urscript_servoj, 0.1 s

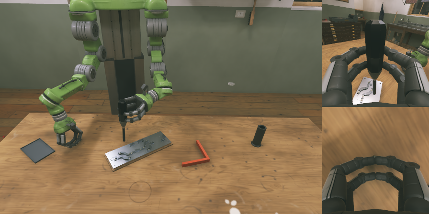R joints 23 -25 81 43 52 -113 61, 494 -307 18, 19 19 -96, 70 -71 0, 0, tips 18 -6 130, 18 6 130, -18 6 131, -18 -6 131. L joints -6 -28 72 59 91 -63 41, 584 -54 227, 54 -83 -10, -83 -55 8, 26, tips 19 20 146, 18 -22 146, -18 -22 145, -18 21 145. Torso joints 640. Base. Camera 1292 -64 717, -81 20 -55, 23 97 1
servoj([0.4045, -0.4332, 1.4093, 0.7499, 0.8996, -1.9787, 1.0594]) # right
rq_move(255) # right
set_thumb([0.018, -0.006, 0.130]) # right
set_index([0.018, 0.006, 0.130]) # right
set_middle([-0.018, 0.006, 0.131]) # right
set_ring([-0.018, -0.006, 0.131]) # right
servoj([-0.1088, -0.4947, 1.2575, 1.0265, 1.5823, -1.0939, 0.7157]) # left
rq_move(202) # left
set_thumb([0.019, 0.020, 0.146]) # left
set_index([0.018, -0.022, 0.146]) # left
set_middle([-0.018, -0.022, 0.145]) # left
set_ring([-0.018, 0.021, 0.145]) # left
set_torso([0.640])
set_base([0.000, 0.000, 0.0000])

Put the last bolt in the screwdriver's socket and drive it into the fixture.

servoj([0.4889, -0.4874, 1.4011, 0.7971, 1.0243, -1.9147, 0.9472]) # right
set_thumb([0.018, -0.004, 0.129]) # right
set_index([0.018, 0.001, 0.127]) # right
set_middle([-0.018, 0.001, 0.128]) # right
set_ring([-0.018, -0.001, 0.128]) # right
servoj([-0.2338, -0.5036, 1.2727, 1.0293, 1.5052, -0.9778, 0.7652]) # left
rq_move(231) # left
set_thumb([0.019, -0.010, 0.130]) # left
set_index([0.018, 0.021, 0.121]) # left
set_middle([-0.018, 0.020, 0.122]) # left
set_ring([-0.017, -0.021, 0.120]) # left
